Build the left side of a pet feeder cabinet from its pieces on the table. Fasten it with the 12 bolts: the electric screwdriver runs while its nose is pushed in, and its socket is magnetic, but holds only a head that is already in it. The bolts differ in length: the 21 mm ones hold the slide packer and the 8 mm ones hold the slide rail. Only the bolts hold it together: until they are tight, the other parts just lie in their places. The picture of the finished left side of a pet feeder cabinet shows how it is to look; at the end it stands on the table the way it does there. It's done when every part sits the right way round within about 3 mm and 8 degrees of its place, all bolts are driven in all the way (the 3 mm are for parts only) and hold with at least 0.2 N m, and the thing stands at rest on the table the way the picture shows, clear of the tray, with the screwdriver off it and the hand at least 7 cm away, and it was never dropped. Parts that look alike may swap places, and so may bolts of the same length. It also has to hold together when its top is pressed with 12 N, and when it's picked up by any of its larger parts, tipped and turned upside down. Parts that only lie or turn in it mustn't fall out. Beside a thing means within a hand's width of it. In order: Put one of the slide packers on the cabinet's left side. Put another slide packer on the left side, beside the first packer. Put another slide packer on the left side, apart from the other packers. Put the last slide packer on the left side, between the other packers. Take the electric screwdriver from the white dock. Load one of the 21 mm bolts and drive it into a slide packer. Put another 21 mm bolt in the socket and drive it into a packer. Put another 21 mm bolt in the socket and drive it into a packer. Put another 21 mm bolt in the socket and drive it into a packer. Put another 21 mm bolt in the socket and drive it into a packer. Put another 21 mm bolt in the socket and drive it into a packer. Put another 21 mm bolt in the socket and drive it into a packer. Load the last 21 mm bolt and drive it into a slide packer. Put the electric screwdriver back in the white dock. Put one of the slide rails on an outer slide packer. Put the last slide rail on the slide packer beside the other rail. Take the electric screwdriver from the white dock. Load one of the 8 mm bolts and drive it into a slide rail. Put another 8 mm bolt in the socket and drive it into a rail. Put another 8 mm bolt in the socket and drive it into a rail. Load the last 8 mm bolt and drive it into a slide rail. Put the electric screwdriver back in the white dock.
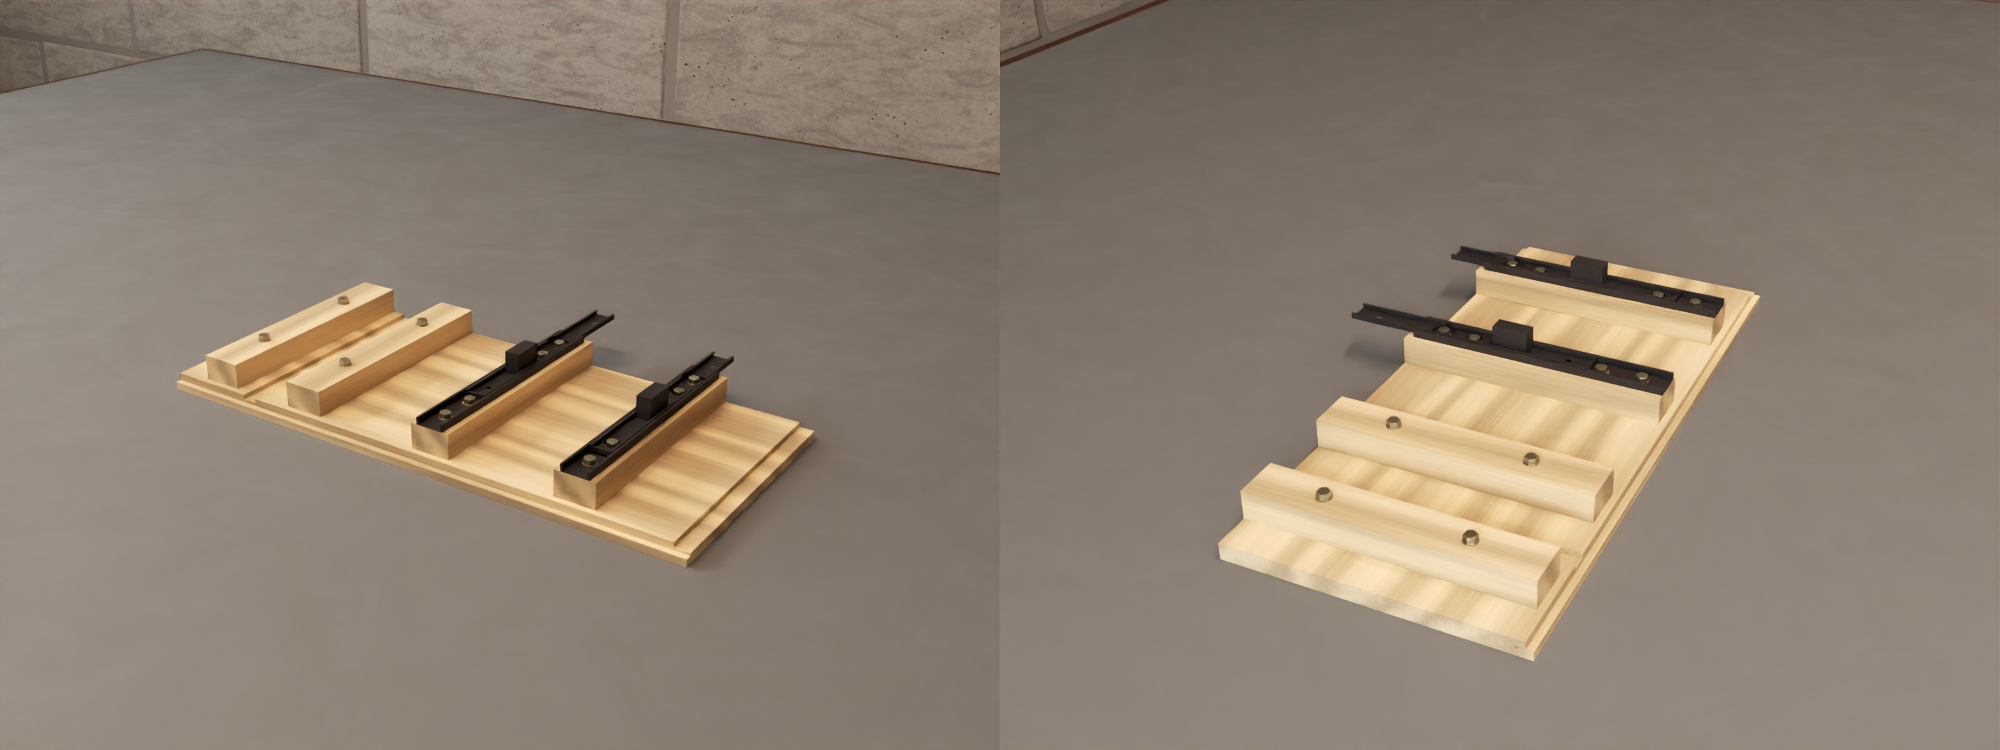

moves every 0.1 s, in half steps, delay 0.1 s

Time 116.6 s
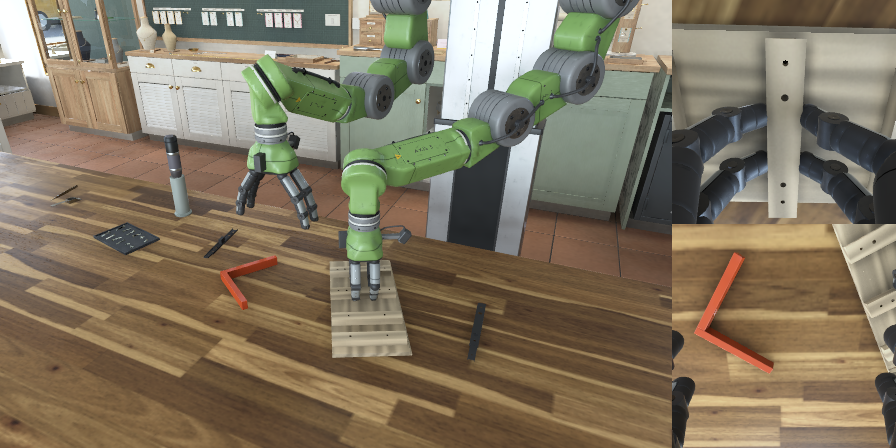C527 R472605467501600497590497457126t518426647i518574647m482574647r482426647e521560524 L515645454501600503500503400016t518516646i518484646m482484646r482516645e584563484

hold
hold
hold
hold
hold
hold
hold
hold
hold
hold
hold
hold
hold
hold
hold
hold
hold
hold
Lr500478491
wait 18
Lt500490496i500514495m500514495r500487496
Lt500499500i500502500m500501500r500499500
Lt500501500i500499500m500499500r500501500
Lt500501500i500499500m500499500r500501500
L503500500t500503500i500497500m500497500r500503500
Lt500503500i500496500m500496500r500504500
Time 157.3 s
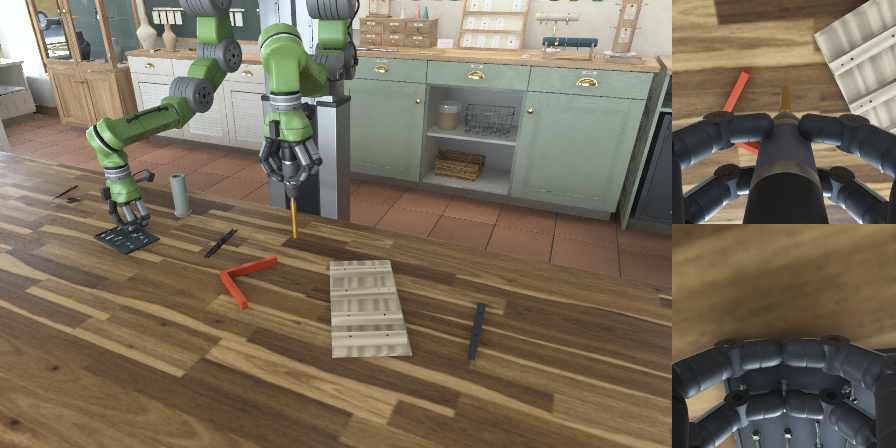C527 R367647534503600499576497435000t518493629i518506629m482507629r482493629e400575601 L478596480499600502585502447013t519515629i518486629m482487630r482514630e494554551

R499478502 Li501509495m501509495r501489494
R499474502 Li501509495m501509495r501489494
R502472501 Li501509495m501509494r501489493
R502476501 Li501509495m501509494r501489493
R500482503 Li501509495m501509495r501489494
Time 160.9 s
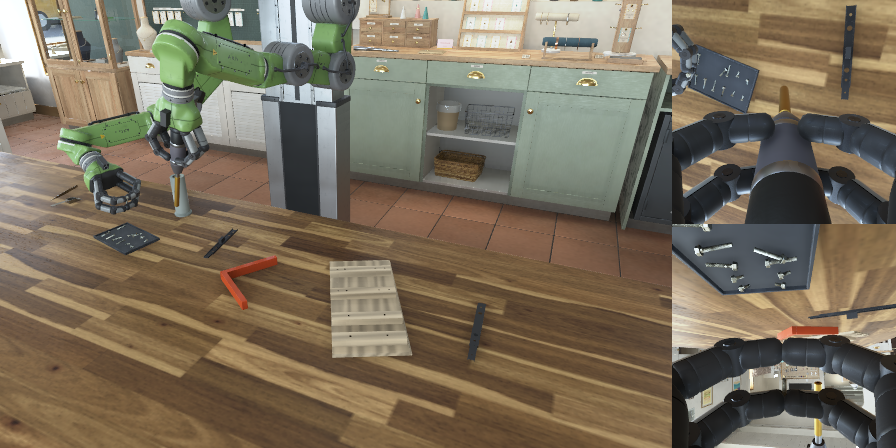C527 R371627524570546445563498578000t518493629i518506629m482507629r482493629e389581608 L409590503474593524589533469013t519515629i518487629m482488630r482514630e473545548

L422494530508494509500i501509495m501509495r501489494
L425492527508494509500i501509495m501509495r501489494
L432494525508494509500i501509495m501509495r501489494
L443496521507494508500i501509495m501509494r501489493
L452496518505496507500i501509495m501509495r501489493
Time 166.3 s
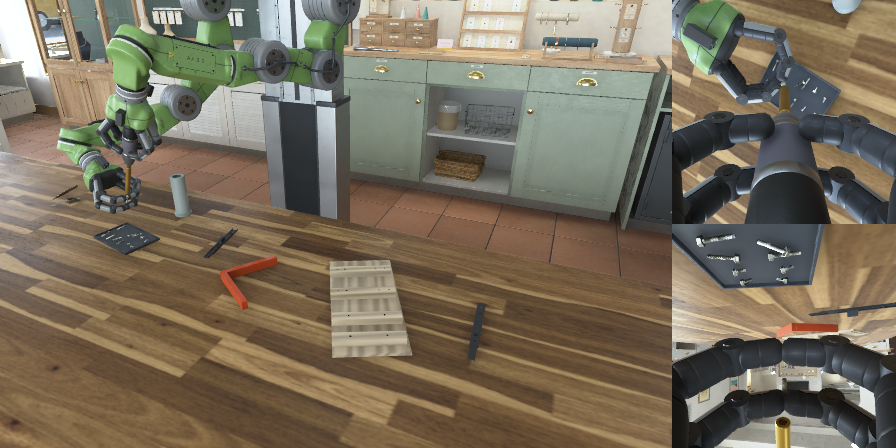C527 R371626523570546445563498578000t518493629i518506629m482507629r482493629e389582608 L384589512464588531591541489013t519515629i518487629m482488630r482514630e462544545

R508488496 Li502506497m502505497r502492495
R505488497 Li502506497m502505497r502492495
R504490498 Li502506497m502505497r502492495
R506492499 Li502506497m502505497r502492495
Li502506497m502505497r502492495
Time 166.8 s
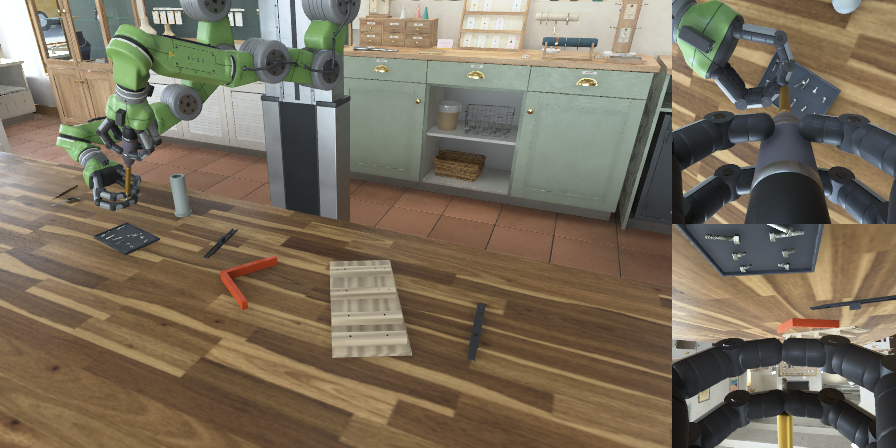C527 R372624522570546445563498578000t518493629i518506629m482507629r482493629e390581607 L384589512464588531591541489013t519515629i518487629m482488630r482514630e462544545

R504496501 Li502506497m502505497r502492495
R504496501 Li502506497m502505497r502492495
Li502506497m502505497r502492495
R502496501 Li502506497m502505497r502492495
Li502506497m502505497r502492495
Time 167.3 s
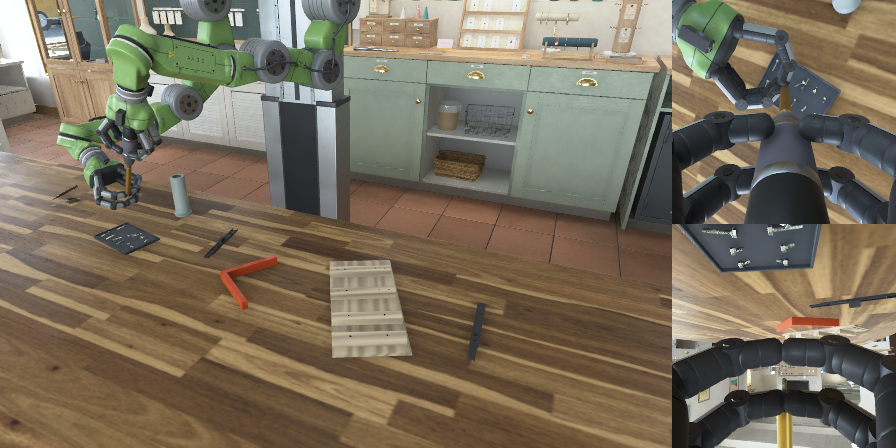C527 R373623522570546445563498578000t518493629i518506629m482507629r482493629e390581608 L384589512464588531591541489013t519515629i518486629m482488630r482514630e462544545

Li502506497m502505497r502492495
R503496500 Li502506497m502505497r502492495
Li502506497m502505497r502492495
Li502506497m502505497r502492495
Li502506497m502505497r502492495
Li502506497m502505497r502492495
Li502506497m502505497r502492495
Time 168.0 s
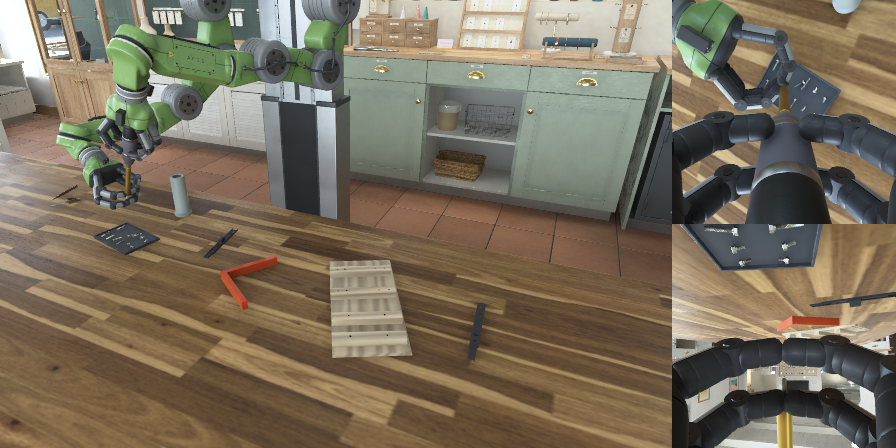C527 R373623522570546445563498578000t518493629i518506629m482507629r482493629e390581608 L384589512464588531591541489013t519515629i518487629m482488630r482514630e462544545

Li502506497m502505497r502492495
R503500502 Li502506497m502505497r502492495
R502504504 Li502506497m502505497r502492495
R498508506 Li502506497m502505497r502492495
R495512506 Li502506497m502505497r502492495
R495516509 Li502506497m502505497r502492495
R495520509 Li502506497m502505497r502492495
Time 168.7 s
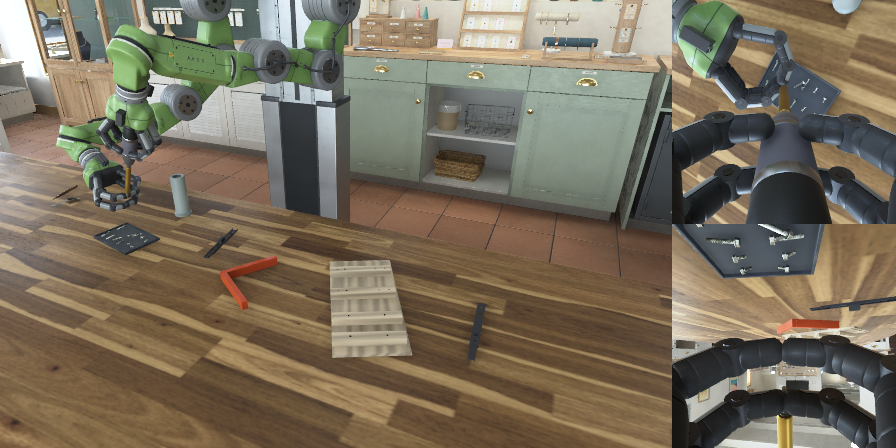C527 R372626523570546445563498578000t518493629i518506629m482507629r482493629e389581608 L384589512464588531591541489013t519515629i518487629m482488630r482514630e462544545

R497514508 Li502506497m502505497r502492495
R499506507t500503499i500496498m500496498r500504498 Li502506497m502505497r502492495
Ri500496499 Li502506497m502505498r502492496
R503500502 Li502506497m502505498r502492496
Li502506497m502505497r502492495
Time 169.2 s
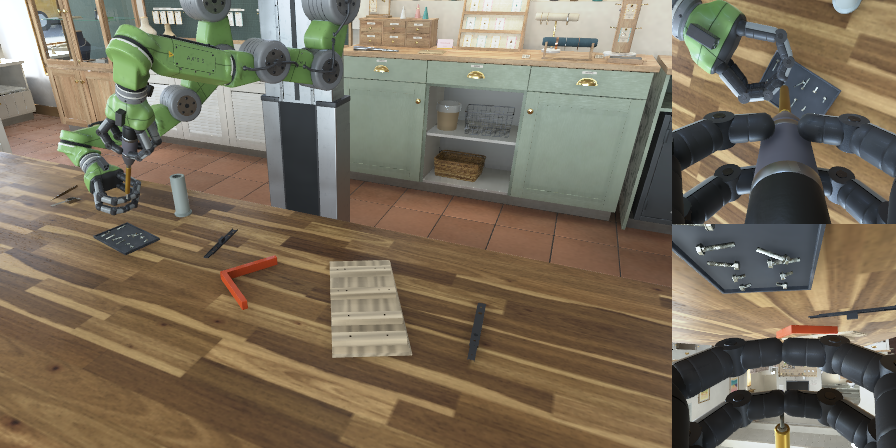C527 R371628524570546445563498578000t518494629i518506629m482506629r482494629e389582608 L384589512464588531591541489013t519515629i518487629m482488630r482514630e462544545

Ri500496498m500496499r500504499 Li502506497m502505497r502492495
Li502506497m502505497r502492495
Rt500503499 Li502506497m502505497r502492495
Rm500496498r500504498 Li502506497m502505497r502492495
Ri500495498 Li502506497m502505497r502492495
Rt500504498 Li502506497m502505497r502492495
Rr500505498 Li502506497m502505497r502492495
Li502506497m502505497r502492495
Rm500495497r500505497 Li502506497m502505497r502492495
Rm500495497 Li502506497m502505497r502492495
Li502505497m502505497r502492495
Li502505497m502505497r502492495
Li502506497m502505497r502492495
Li502506497m502505497r502492495
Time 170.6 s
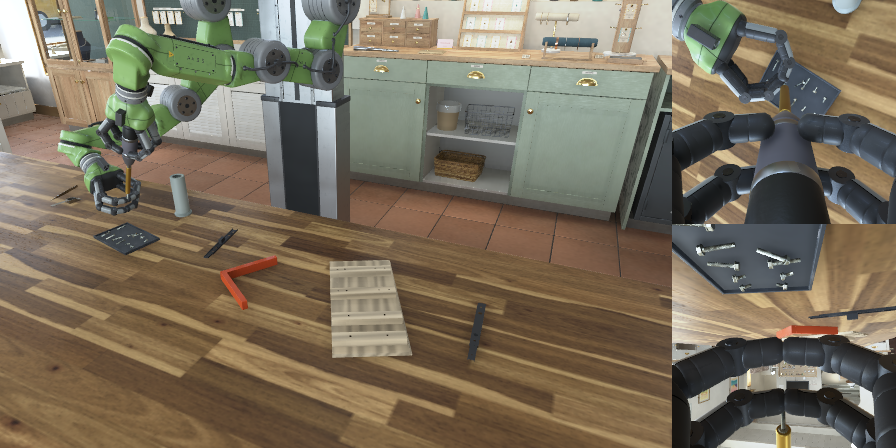C527 R371628524570546445563498578000t518494630i518506630m482506630r482494630e389582608 L384589512464588531591541489013t519515629i518487629m482488630r482514630e462544545

Li502506497m502505497r502492495
Li502505497m502505497r502492495
Li502505497m502505497r502492495
Li502505497m502505497r502492495
Li502506497m502505497r502492495
Li502505497m502505497r502492495
Li502505497m502505497r502492495
Li502505497m502505497r502492495
Li502505497m502505497r502492495
Li502505497m502505497r502492495
Li502505497m502505497r502492495
Li502505497m502505497r502492495
Li502505497m502505497r502492495
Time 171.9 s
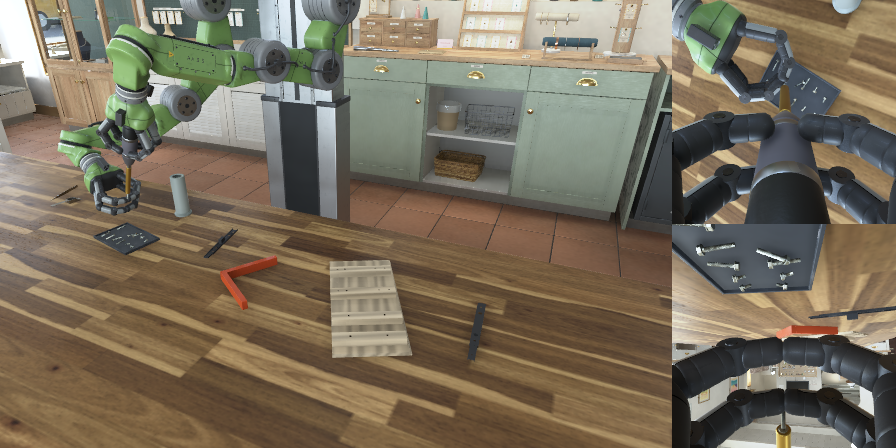C527 R371628524570546445563498578000t518494630i518506630m482506630r482494630e389582608 L384589512464588531591541489013t519515629i518486629m482488630r482514630e462544545

Li502505497m502505497r502492495
Li502505497m502505497r502492495
Li502505497m502505497r502492495
Li502505497m502505497r502492495
Li502505497m502505497r502492495
Li502505497m502505497r502492495
Li502505497m502505497r502492495
R502498501506504499500t500503499i500496498m500496498r500504498 L507494501i502505497m502505497r502492495
R500500500518508499500t500499499i500500499m500500499r500499499 L512490497497500500500i502505497m502505497r502492495
R500502500538518500500t500495500i500505500m500505500r500494500 L527486491496502499500i502505497m502505497r502492495
R497506498560530499500t500493500i500507501m500507501r500493501 L548488484497504498500i502505497m502505497r502492495
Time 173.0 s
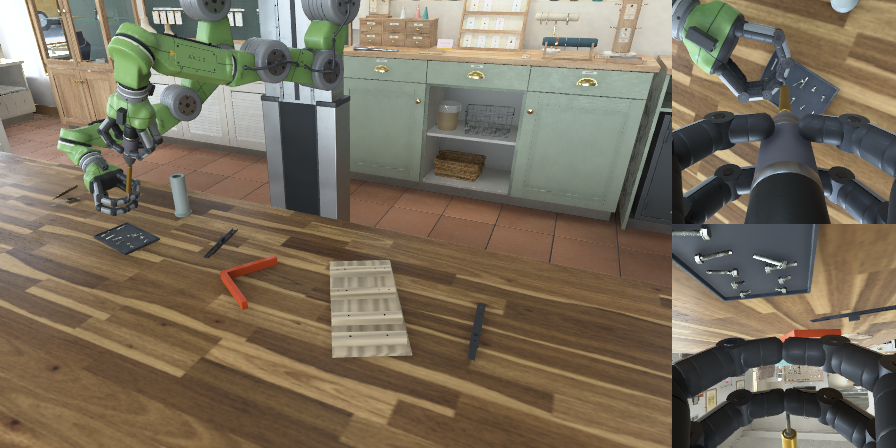C527 R370629524567553447567488573000t518492630i518507629m482506629r482493629e390581608 L386588511465589530591540488013t519515629i518486629m482488630r482514630e463544546

R495508496574542500500 L569492478495504496500i502505497m502505497r502492495
R495510496580550505500 L584500475492506494500i502505497m502505497r502492495
R495510496579558509500 L592504474491508495500i502505497m502505497r502492495
R495510496576564514500 L595506473492508494500i502505497m502505497r502492495
R494510495572568519500 L595508473491508493500i502505497m502505497r502492495e536520503
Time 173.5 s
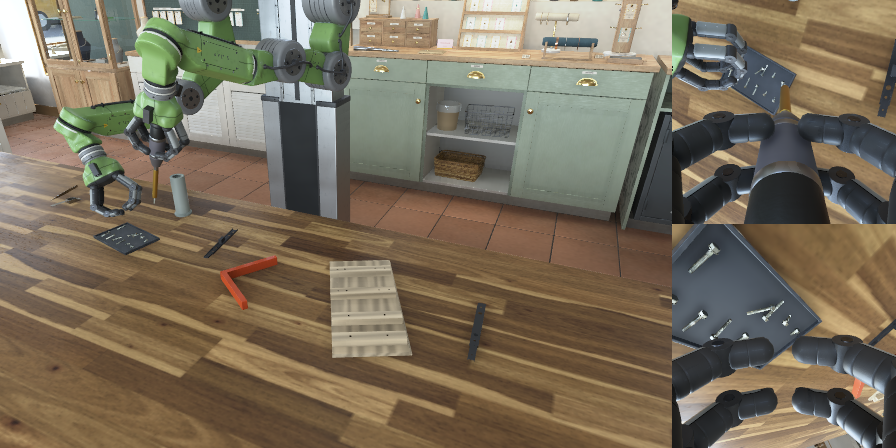C527 R368633524543585469590459515010t518487630i518513631m482512631r482487631e392575602 L406588504469592526591536480013t519515629i518486629m482488630r482514630e473545548

R494512495565572524500 L592508474491508493500i502505497m502505497r502492495
R494516495557572527500 L592510474491508493500i502505497m502505497r502492495
R495518496550568530500 L594508472491508493500i502505497m502505497r502492495
R497522498539556528500 L592510474493508492500i502505497m502505497r502492495e530516501
R497526498524538521500e503488464 L592508474493508492500i502505497m502505497r502492495
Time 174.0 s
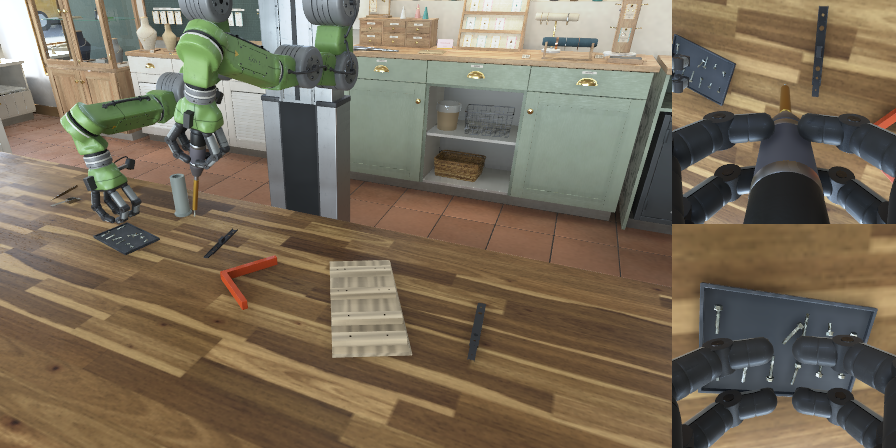C527 R366638524512599498584489447010t518487630i518513631m482513631r482487631e394570591 L430591497476595520591529472013t519515629i518486629m482488630r482514630e482549550

R498526499511520511500 L591508472492508491500i502505497m502505497r502492495
R500516500503508505500 L591506472491510493500i502505497m502505497r502492495
R501510506 L589510474491510493500i502506497m502505497r502492495
R500500503 L591508472492508491500i502506497m502505497r502492495
R500498503500500500500 L591510472492508491500i502506497m502505497r502492495
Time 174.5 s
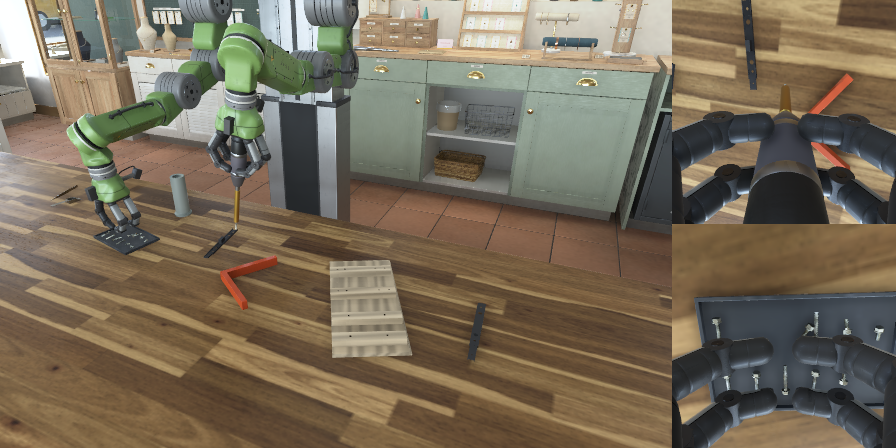C527 R365642524506600503579497439010t518487630i518513631m482513631r482487631e395569588 L451594489482597515590522463013t519515629i518486629m482488630r482514630e488551550

L592510474492508491500i502505497m502505497r502492495
R502500501 L591510475492508491500i502506497m502505497r502492496
L591510475493508492500i502506497m502505497r502492496
L591510475492508494500i502506497m502505497r502492496
L591510475491508493500i502506497m502505497r502492495
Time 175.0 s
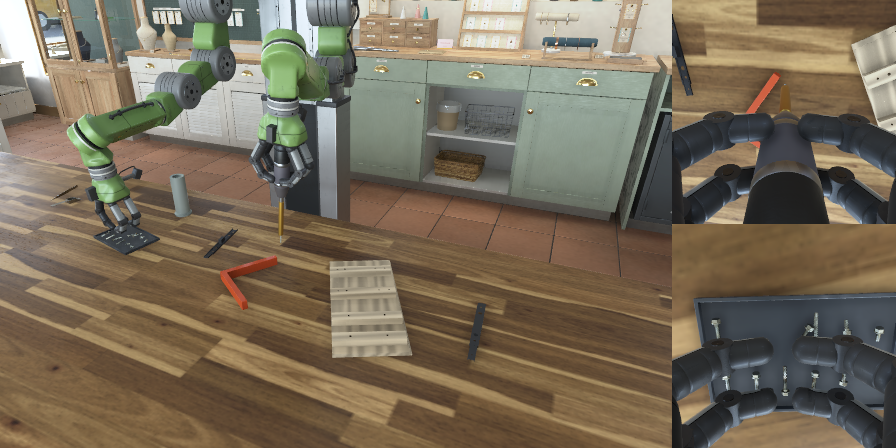C527 R365642524506600503579497439010t518487630i518513631m482513631r482487631e395569588 L475598482489599510589514456013t519515629i518486629m482488630r482514630e494555549

L590510477492508491500i502506497m502505497r502492495e522514492
L588510475492508491500i502506497m502505497r502492495e520504491
L583510476492508491500i502506497m502505497r502492496
L573510479493506492500i502506497m502505497r502492496e517506491
L556510483495504493500i502506497m502505497r502492496
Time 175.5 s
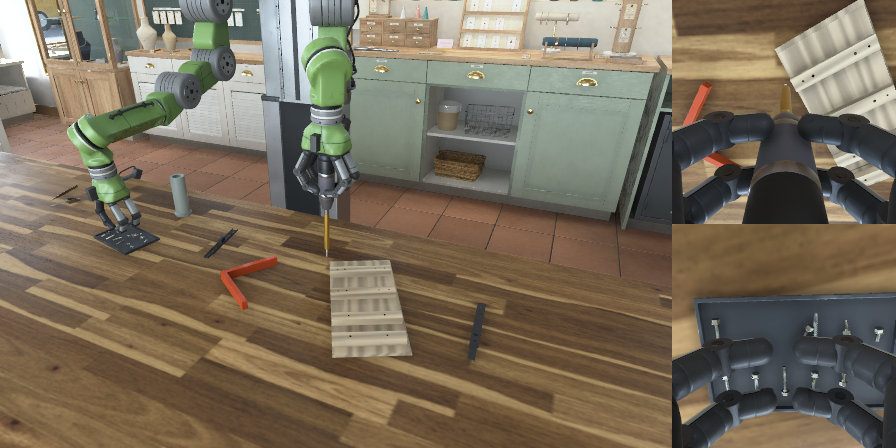C527 R365642524506600503579497439010t518487630i518513631m482513631r482487631e395569588 L500602474497600504586505449013t519515629i518486630m482488630r482513630e501558547

L537514491495504496500i502506497m502505497r502493496e510504497
L518512496i502506497m502505497r502493496
L504508501i502506497m502505497r502493496
L499502502i502506497m502505497r502493496
L499498502498500499500i502506497m502505497r502493496
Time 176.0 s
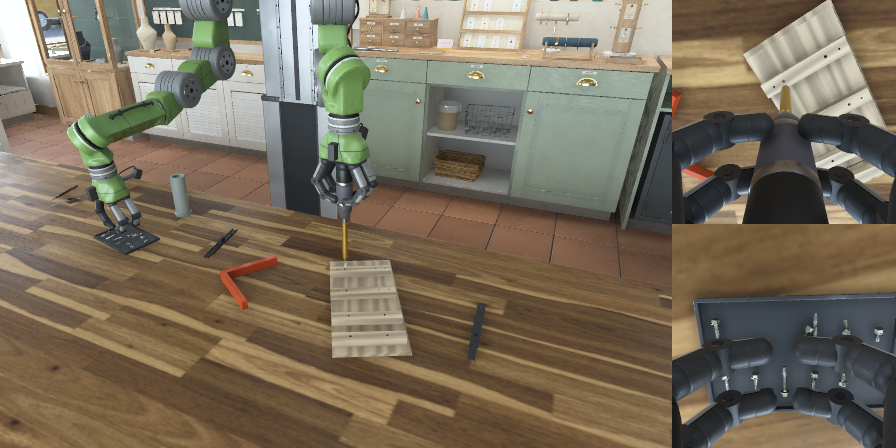C527 R365642524506600503579497439010t518487630i518513631m482513631r482487631e395568588 L505605472498600502585503447013t519515629i518486630m482488630r482513630e503560547

Li502506497m502505497r502493496
L500496503i502506497m502505497r502493496
Li502506497m502505497r502493496
Li502506497m502505497r502493496
Li502506497m503505497r502493496
Li502506497m503505497r502493496
